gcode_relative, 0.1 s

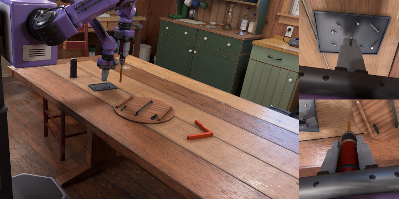R 510 -84 258, 1 0 -100, 15 -99 0, 31. L 530 102 50, -5 6 -100, -98 19 6, 2. Base. Camera -372 -1288 639, 62 68 -38, 76 -63 12

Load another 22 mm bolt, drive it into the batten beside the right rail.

T1 G91 G1 X-7.9 Y5.0 Z1.8 A-0.2 B0.4 C-0.2 S0.0
T2 G91 G1 X-2.5 Y-7.8 Z1.7 A-4.3 B1.8 C-1.0 S3.7
